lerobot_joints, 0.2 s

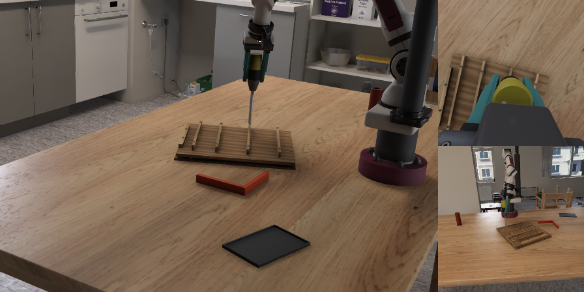R joints -5 24 103 -37 54 61, 434 -33 181, 18 -26 -95, -83 -56 0, 38. Camera -309 1556 567, 44 -84 -32, -87 -49 6
{"j1.pos": -4.5, "j2.pos": 23.6, "j3.pos": 102.8, "j4.pos": -36.8, "j5.pos": 53.8, "j6.pos": 60.6, "grip.pos": 47}

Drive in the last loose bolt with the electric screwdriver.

{"j1.pos": -4.5, "j2.pos": 24.0, "j3.pos": 103.0, "j4.pos": -36.8, "j5.pos": 53.1, "j6.pos": 61.2, "grip.pos": 35}
